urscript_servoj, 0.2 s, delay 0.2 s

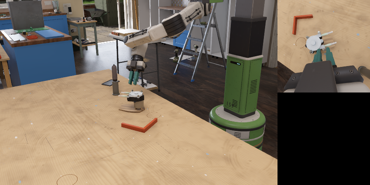R joints -36 83 113 113 -43 -92 -124, 771 -32 138, 45 37 -81, 62 -79 -1, 18. Torso joints 485. Base. Camera 1453 1291 645, -45 -82 -36, -87 49 -4
servoj([-0.6223, 1.4415, 1.9794, 1.9776, -0.7583, -1.6009, -2.1654])
rq_move(207)
set_torso([0.485])
set_base([0.000, 0.000, 0.0000])

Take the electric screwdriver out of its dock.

servoj([-0.6216, 1.4333, 1.7578, 1.9439, -0.9781, -1.6514, -2.2284])
rq_move(107)
set_torso([0.489])
set_base([0.000, 0.000, 0.0001])
